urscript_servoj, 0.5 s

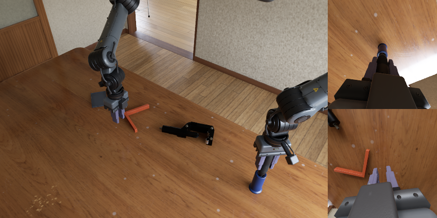R joints 49 29 -74 59 -65 -28 14, 500 -254 862, 0 -3 -100, 100 9 0, 24. L joints 65 55 -108 97 -52 -18 -8, 379 331 905, 0 0 -100, -70 71 0, 32. Torso joints 780. Base. Camera 1037 435 1664, -58 -48 -66, -63 77 0
servoj([0.8473, 0.5104, -1.2889, 1.0308, -1.1413, -0.4906, 0.2437]) # right
rq_move(190) # right
servoj([1.1340, 0.9682, -1.8887, 1.6937, -0.9134, -0.3174, -0.1339]) # left
rq_move(168) # left
set_torso([0.780])
set_base([0.000, 0.000, 0.0000])

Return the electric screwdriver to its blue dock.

servoj([1.1112, 0.9530, -1.8929, 1.6620, -0.8843, -0.3200, -0.1515]) # left
rq_move(254) # left
